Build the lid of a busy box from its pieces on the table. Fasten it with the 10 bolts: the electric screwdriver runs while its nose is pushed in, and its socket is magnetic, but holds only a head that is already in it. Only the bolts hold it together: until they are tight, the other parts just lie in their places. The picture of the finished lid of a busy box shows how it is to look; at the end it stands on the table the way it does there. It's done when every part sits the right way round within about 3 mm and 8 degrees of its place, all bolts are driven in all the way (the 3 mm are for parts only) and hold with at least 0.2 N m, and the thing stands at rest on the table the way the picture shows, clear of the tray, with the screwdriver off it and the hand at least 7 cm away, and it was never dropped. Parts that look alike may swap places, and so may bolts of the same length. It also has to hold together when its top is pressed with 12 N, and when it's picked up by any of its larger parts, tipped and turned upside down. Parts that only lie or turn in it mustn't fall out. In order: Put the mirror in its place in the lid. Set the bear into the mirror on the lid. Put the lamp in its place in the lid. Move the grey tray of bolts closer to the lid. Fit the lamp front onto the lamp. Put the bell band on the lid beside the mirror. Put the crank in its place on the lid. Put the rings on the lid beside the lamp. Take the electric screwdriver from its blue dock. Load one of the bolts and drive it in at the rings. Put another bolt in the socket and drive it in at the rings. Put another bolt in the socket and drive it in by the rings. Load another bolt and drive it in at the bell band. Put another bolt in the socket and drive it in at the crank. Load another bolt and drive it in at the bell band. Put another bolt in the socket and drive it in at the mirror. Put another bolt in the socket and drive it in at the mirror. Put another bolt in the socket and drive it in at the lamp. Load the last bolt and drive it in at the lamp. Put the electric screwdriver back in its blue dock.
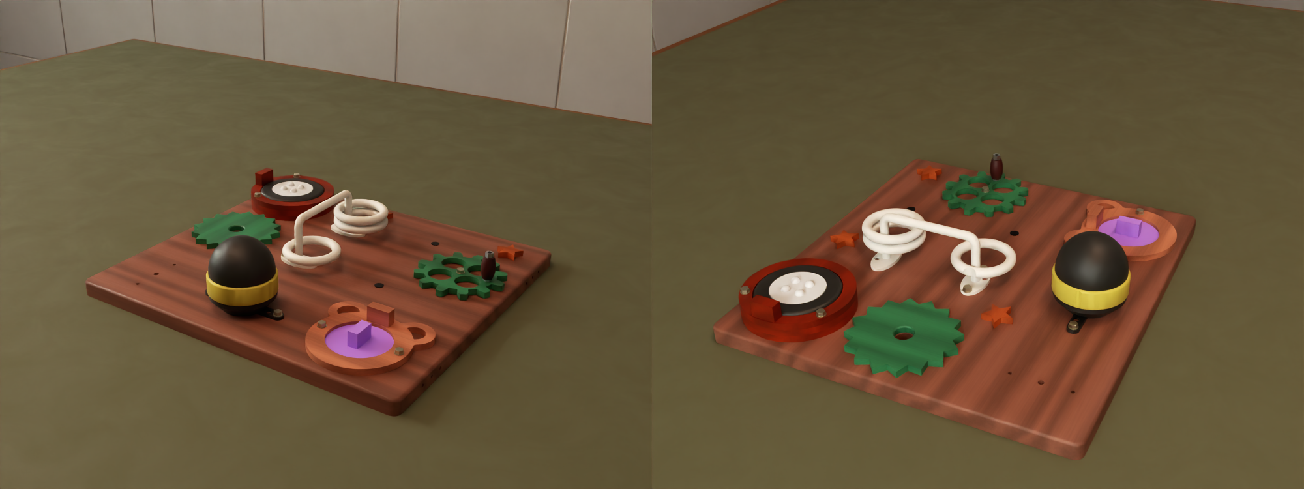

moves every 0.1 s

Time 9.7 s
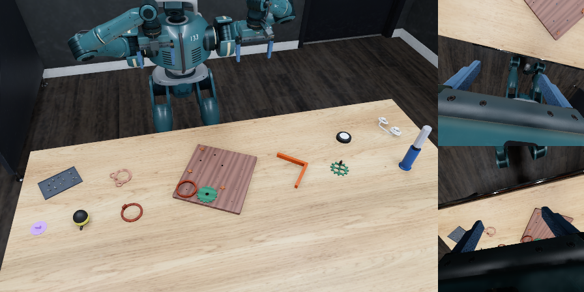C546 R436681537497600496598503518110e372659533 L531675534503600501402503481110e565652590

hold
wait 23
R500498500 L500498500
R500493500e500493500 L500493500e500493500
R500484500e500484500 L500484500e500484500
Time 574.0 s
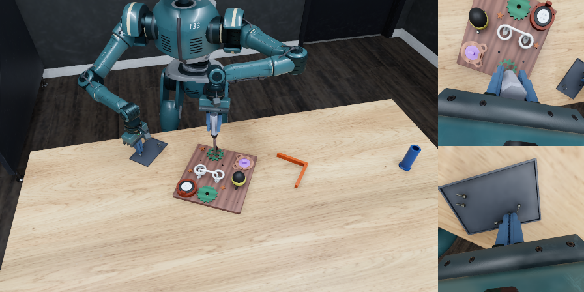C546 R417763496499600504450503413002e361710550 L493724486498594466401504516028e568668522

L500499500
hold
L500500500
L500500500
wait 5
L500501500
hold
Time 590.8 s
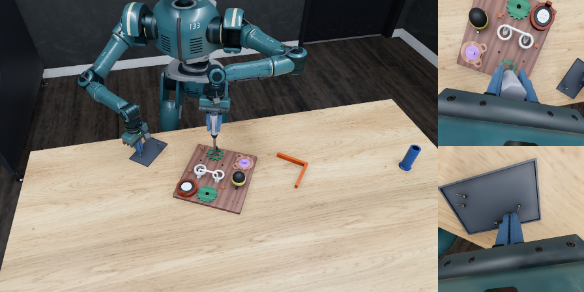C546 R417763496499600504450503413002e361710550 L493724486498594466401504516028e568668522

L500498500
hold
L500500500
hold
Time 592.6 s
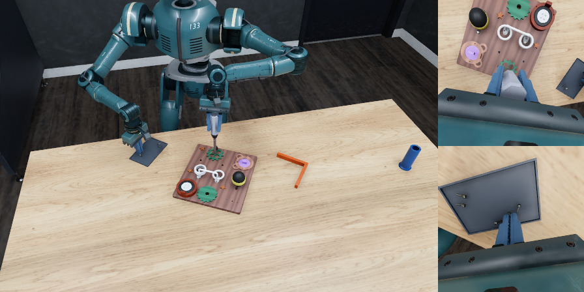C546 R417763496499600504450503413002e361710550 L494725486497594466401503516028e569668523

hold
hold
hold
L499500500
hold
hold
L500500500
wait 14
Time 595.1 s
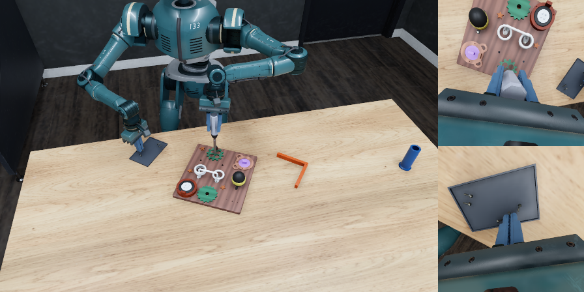C546 R419758495504600504452505412002e360709550 L493725486498594466401504516028e568668522

R520482489497497483500 L500505500
R527485486495495477500
R532488484494494473500 L500504500
R535489483493493471500 L500504500
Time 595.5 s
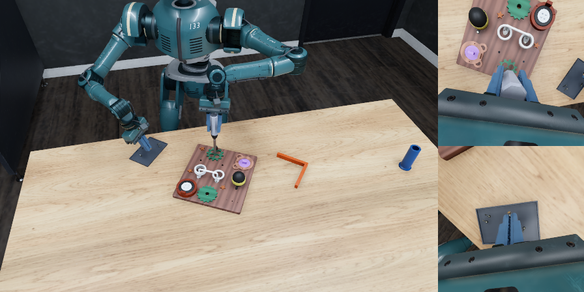C546 R431751489538592498462514408002e360711551 L493725486498594466401504516028e568668522

R535490483492494470500 L500505500
R535489483491495469500e513522509
R535489483490495470500 Le500498500
R533489483490495471500
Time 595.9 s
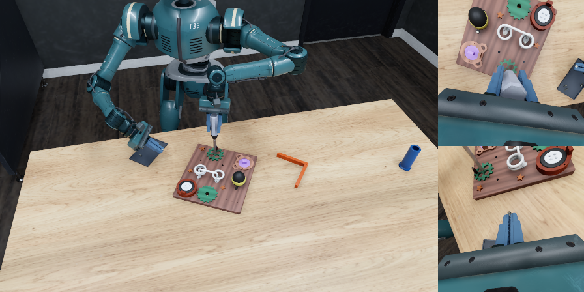C546 R445744482575566492477515404002e366719554 L493725486498594466401504516028e568668522

R532487482489496470500
R532486482489497470500
R529487484490498473500 L500505500
R524489487491499477500
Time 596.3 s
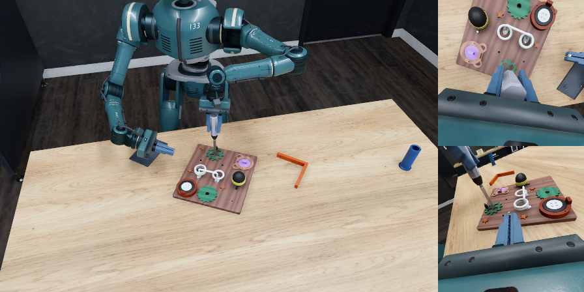C546 R457737476595528489487507401002e379727555 L493726486498594466401504516028e568668522

R517492490493500483500
R510496494495500489500
R505498497
hold
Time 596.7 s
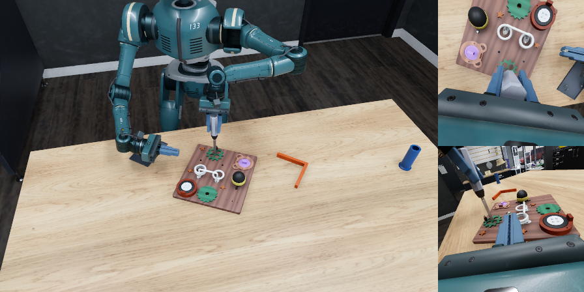C546 R461735474598513488487503401002e387730554 L493726486498594466401504516028e568668522

R500500499500500500500 L500505500
hold
R500500500
hold
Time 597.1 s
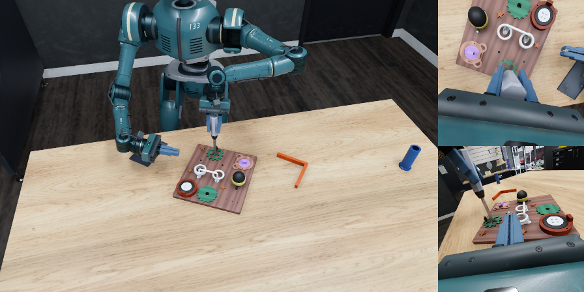C546 R461735474598513488487503401002e387730554 L493726486498594466401504516028e568668522

hold
hold
hold
hold
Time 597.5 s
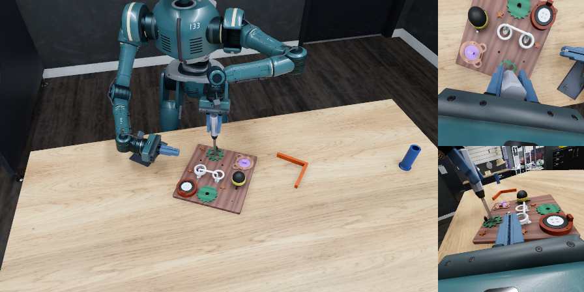C546 R461735474598513488487503401002e387730554 L493726486498594466401504516028e568668522

L500505500
hold
hold
hold
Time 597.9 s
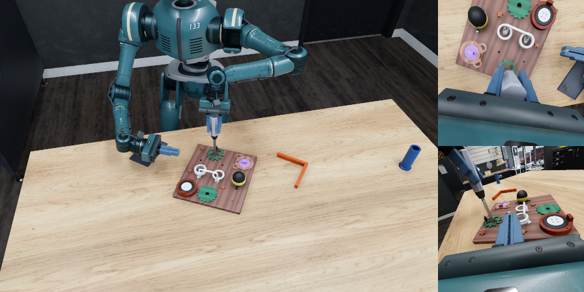C546 R461735474598513488487503401002e387730554 L493726486498594466401504516028e568668522

hold
hold
hold
hold
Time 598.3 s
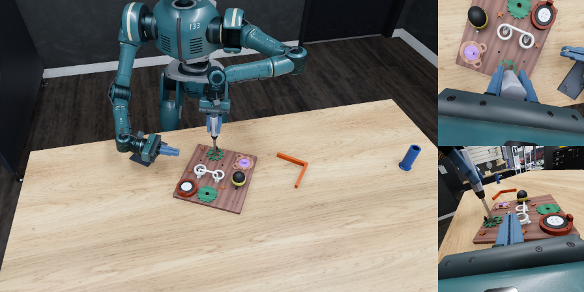C546 R461735474598513488487503401002e387730554 L493726486498594466401504516028e568668522

hold
hold
hold
hold
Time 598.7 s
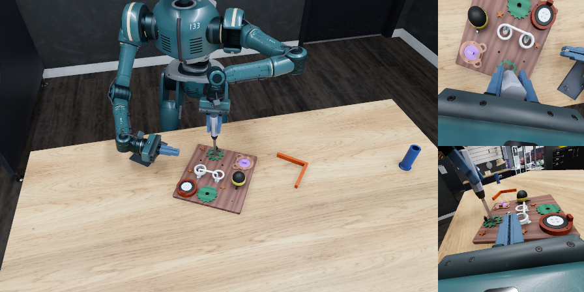C546 R461735474598513488487503401002e387730554 L493726486498594466401504516028e568668522

hold
L501504500
hold
hold
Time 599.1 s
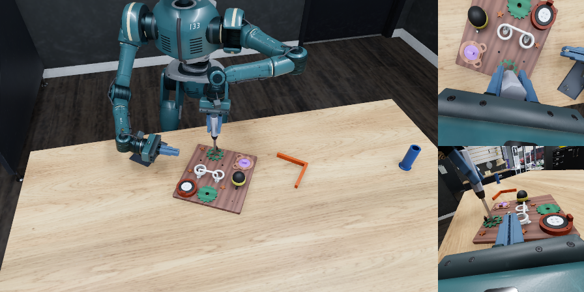C546 R461735474598513488487503401002e387730554 L494726486498594466401503516028e568668522

L500504500
hold
hold
hold
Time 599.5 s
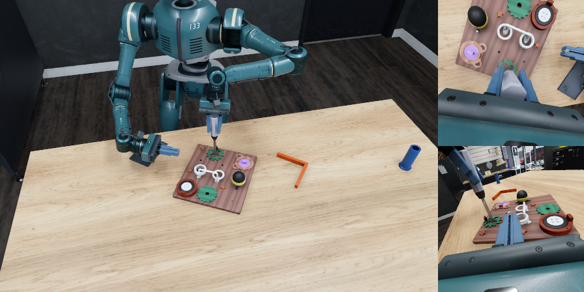C546 R461735474598513488487503401002e387730554 L493726486498594466401504516028e568668522

hold
hold
hold
hold
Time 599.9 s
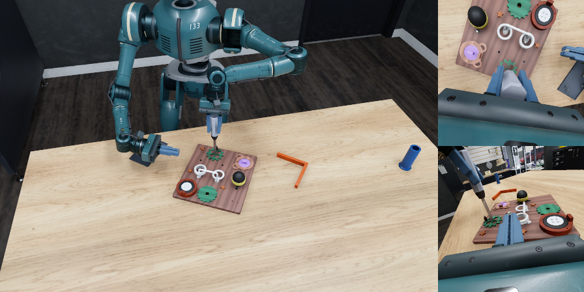C546 R461735474598513488487503401002e387730554 L493726486498594466401504516028e568668522

hold
hold
hold
hold
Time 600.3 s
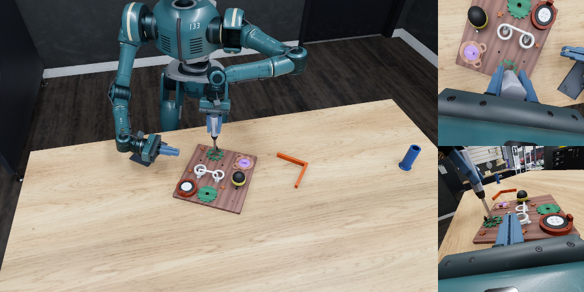C546 R461735474598513488487503401002e387730554 L493726486498594466401503516028e568668522

hold
hold
hold
hold
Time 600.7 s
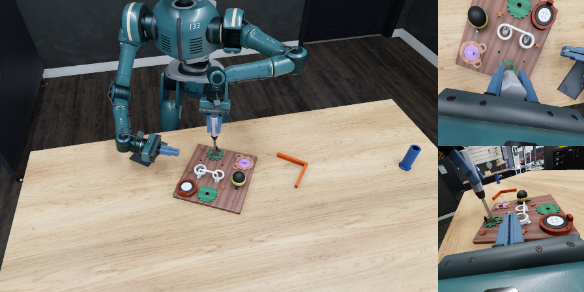C546 R461735474598513488487503401002e387730554 L493726486498594466401504516028e568668522

hold
hold
hold
hold
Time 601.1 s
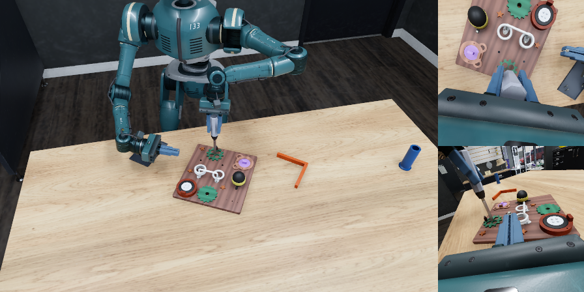C546 R461735474598513488487503401002e387730554 L493726486498594466401504516028e568668522

hold
hold
hold
hold
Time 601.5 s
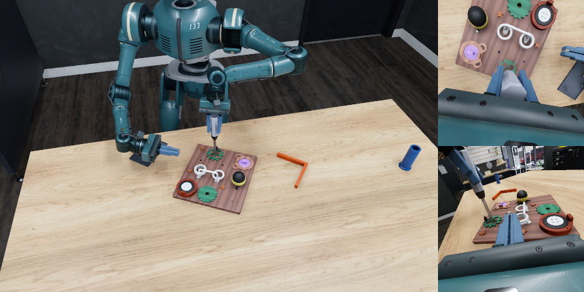C546 R461735474598513488487503401002e387730554 L493726486498594466401504516028e568668522

hold
hold
hold
hold
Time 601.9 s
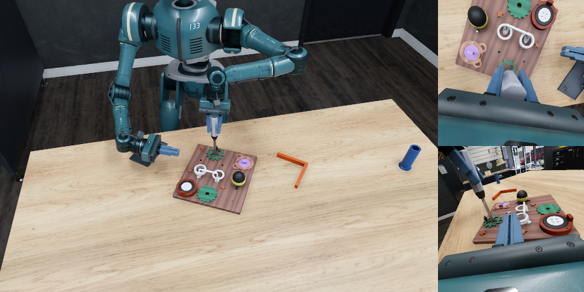C546 R461735474598513488487503401002e387730554 L493726486498594466401503516028e568668522

hold
hold
hold
hold
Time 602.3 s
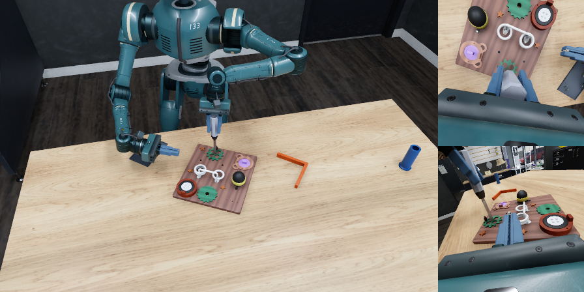C546 R461735474598513488487503401002e387730554 L493726486498594466401504516028e568668522

hold
hold
hold
L500500500
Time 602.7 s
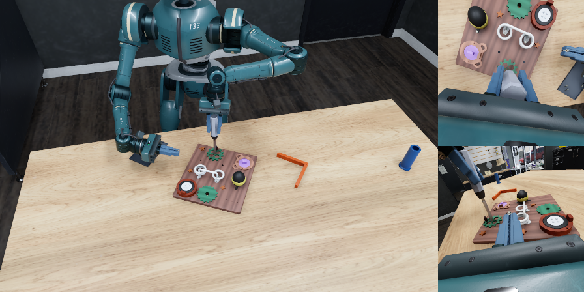C546 R461735474598513488487503401002e387730554 L493726486498594466401503516028e568668522

L500480500
L497460499
L485457493
L471468486
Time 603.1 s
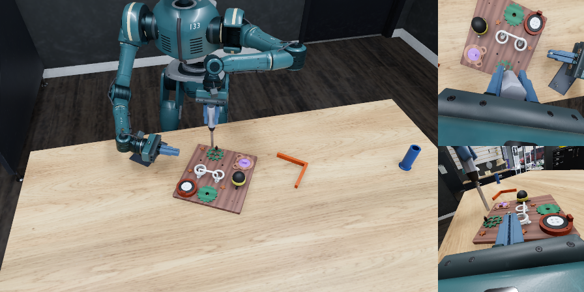C546 R461735474598513488487503401002e387730554 L489712484498594466401503517028e566663521

L462475482
L460476482
L460476482
L461478482
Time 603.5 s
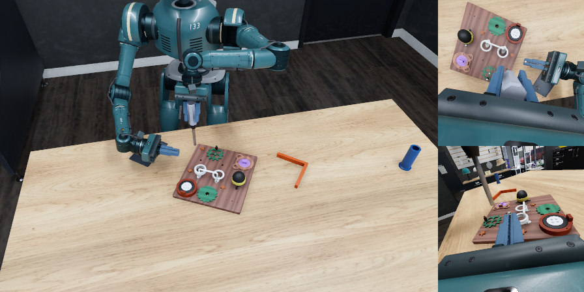C546 R461735474598513488487503401002e387730554 L472702476498594467401504516028e549658511

L463480482
L467484484e466488492
L476493488
L486501492
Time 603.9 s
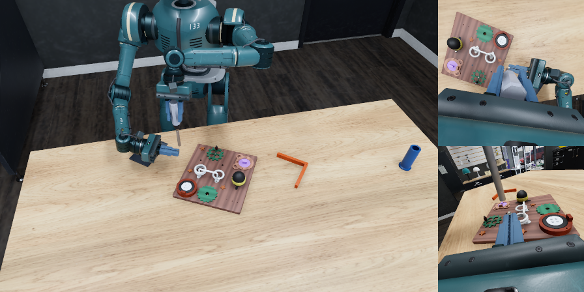C546 R461735474598513488487503401002e387730554 L459697470498594466401504516028e534653507

L493508496
L498511500
L500511501
L501509500
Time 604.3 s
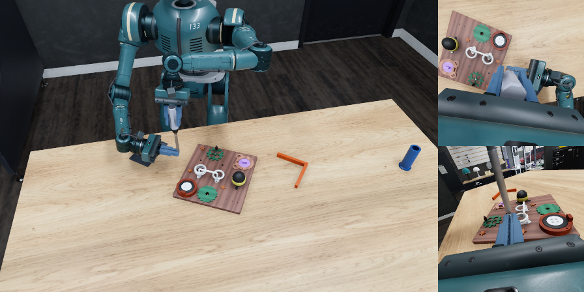C546 R461735474598513488487503401002e387730554 L458702469498594466401503516028e533655507

L500507500
L500506501
L500505501
L500506501
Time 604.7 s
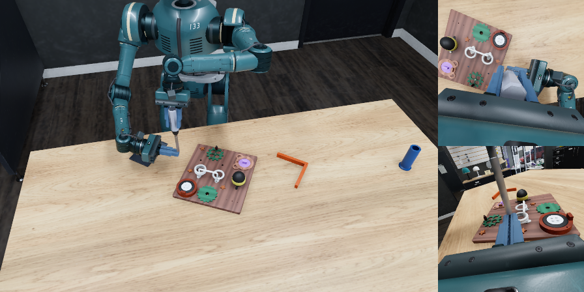C546 R461736474598514488487503401002e387730554 L458704469498594466401503516028e533656506

L500505500
L500504500
hold
hold
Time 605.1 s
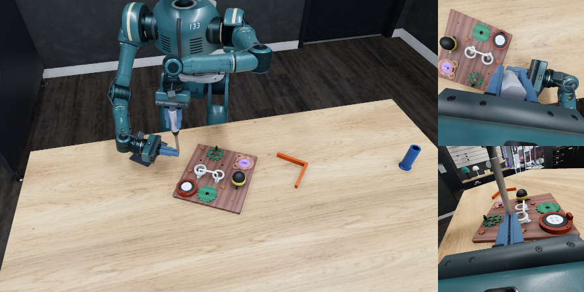C546 R461736474598514488487503401002e387730554 L458704469498594466401504516028e533657506

L500501500
L500499500
hold
hold
R500499500500500499500
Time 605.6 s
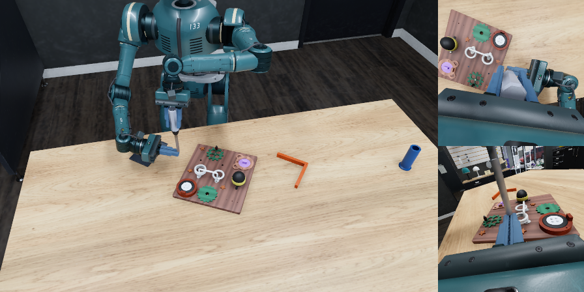C546 R461735474598514488487503401001e387730554 L458704469498594466401504516028e533656506

hold
hold
hold
hold
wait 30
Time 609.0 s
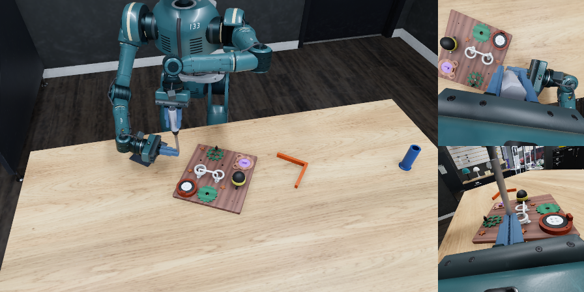C546 R461735474598513488487503401001e387730554 L458704469498594466401504516028e533656506

R500499500500500500515
R500499500500500500507
hold
hold
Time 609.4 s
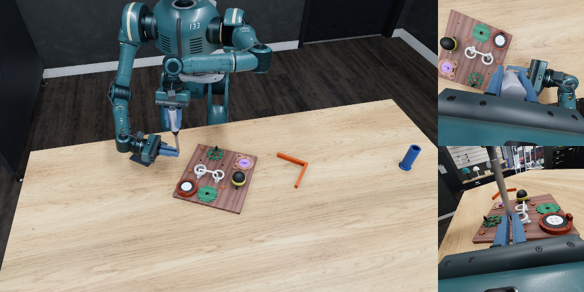C546 R461735474598514488487503401007e387730554 L458704469498594466401504516028e533656506

hold
R497499500 L500499501
R493499501 L499498501
R486499502500500500500 L500494500
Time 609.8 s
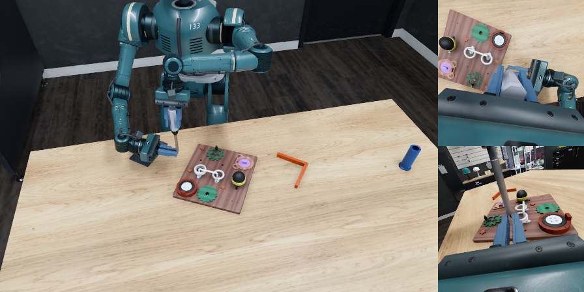C546 R459735474598513488488503401007e386729554 L458703469497594466401503516028e533656507

R479500504501500502500 L502491499
R475503506505501507500 L506489496
R475506508509501512500 L514491493
R477509509513502518500 L525496488
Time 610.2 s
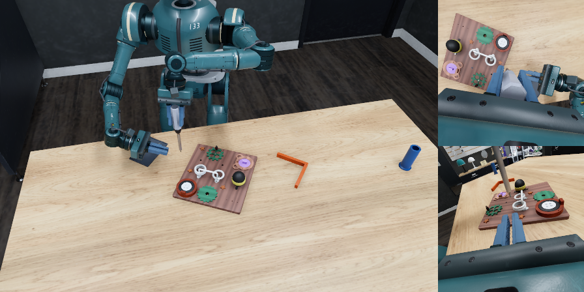C546 R449736476596527489485511402006e377728556 L462700467498594466401503516028e535655507

R477511511516504523500e471485502 L535500483
R477511513517506526500 L541504480
R478511513517507527500 L544506478
R477511512517509527500 L545507477
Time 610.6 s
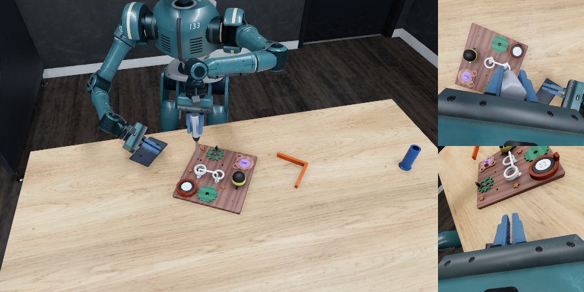C546 R440742480577564492469526409006e365720556 L480702458497594466401503517028e547658510

R476512512516510527500 L546506476
R475511513514511527500 L546506476
R475509513513512527500 L545506476
R473508512512513528500 L544507476
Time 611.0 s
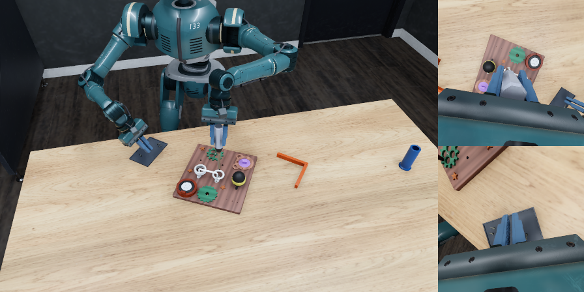C546 R431748484548588497446527420006e360711552 L498705448498594466401503517028e557661515

R473508512511514528500 L540507478
R476507512508514526500 L533511482
R479505510506512524500 L525514487
R484504507504509518500 L514519493
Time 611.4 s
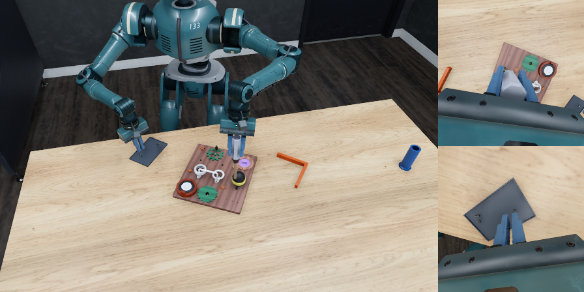C546 R419753489507600503422508437006e361706547 L513711440497594466401503517028e561664517

R490502504503505511500 L506521497
R495501502501502505500 L501520499
L500517500
R500500501 L499512500
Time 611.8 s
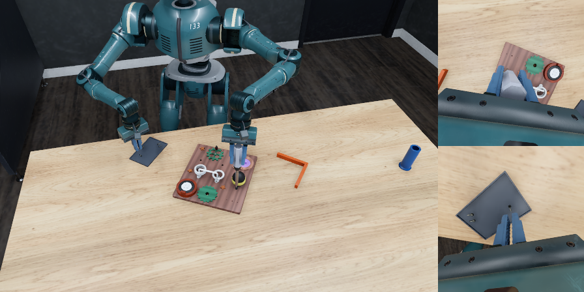C546 R417753489501600504420503440006e362705545 L514720439498594466401503516028e562668517

L499507501
hold
hold
L500499500
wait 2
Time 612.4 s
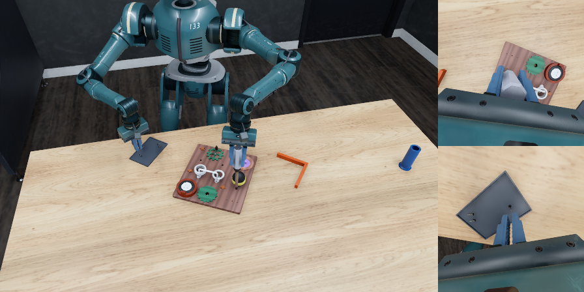C546 R417753489501600504420503440006e362705545 L514721439498594466401503516028e562669517

hold
hold
hold
hold
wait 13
